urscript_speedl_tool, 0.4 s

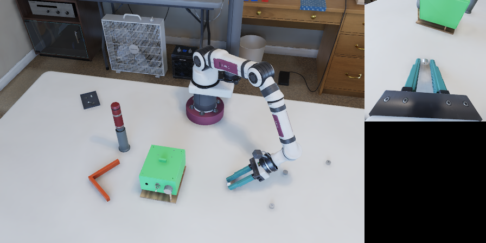R 142 1011 760, -81 58 -8, -10 0 99, 25. Camera 1787, -2 68 73, 100 3 0

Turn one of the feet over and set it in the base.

speedl(in_tool([0.012, 0.001, -0.002, 0.00, -0.27, 0.00]), a=5)
rq_move(175)
